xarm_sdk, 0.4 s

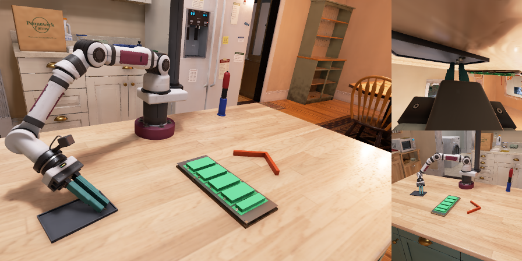R 371 -331 18, 66 53 -53, -62 78 1, 10. Camera 863 -447 431, -73 56 -39, 58 81 9
arm.set_servo_cartesian([371.2, -331.1, 17.6, 179.3, 57.8, -142.3])
arm.set_gripper_position(107)

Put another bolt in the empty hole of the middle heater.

arm.set_servo_cartesian([369.5, -331.3, 16.9, 179.3, 65.1, -142.6])
